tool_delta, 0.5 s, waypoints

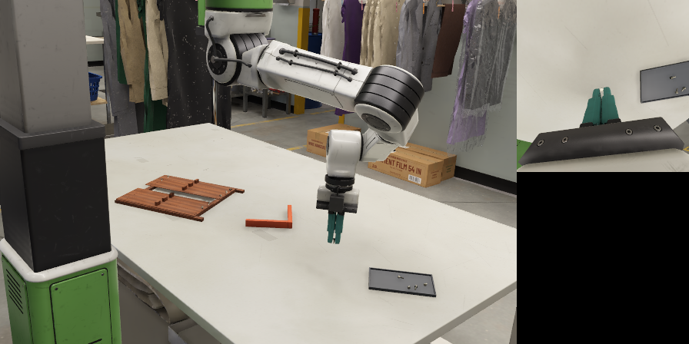R 198 567 1217, -3 100 -7, 97 1 -22, 6. Base. Camera 644, 1 32 95, 100 -3 0

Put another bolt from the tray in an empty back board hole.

R544412494500515423494 B500500500
